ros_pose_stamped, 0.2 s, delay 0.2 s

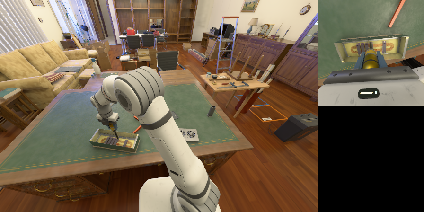R 460 384 153, 0 1 -100, -28 -96 -1, 33. Base. Camera 7 140 709, 74 -9 -66, -12 -99 0
pose: {position: {x: 0.4599, y: 0.3839, z: 0.1527}, orientation: {x: -0.990, y: 0.144, z: 0.001, w: 0.004}}
gripper: {position: 0.0327}
base: {forward: 0.0000, left: 0.0000, turn_left: 0.000}

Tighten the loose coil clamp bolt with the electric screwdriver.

pose: {position: {x: 0.4589, y: 0.3831, z: 0.1485}, orientation: {x: -0.990, y: 0.143, z: 0.001, w: 0.004}}
gripper: {position: 0.0000}
base: {forward: -0.0001, left: 0.0000, turn_left: 0.000}
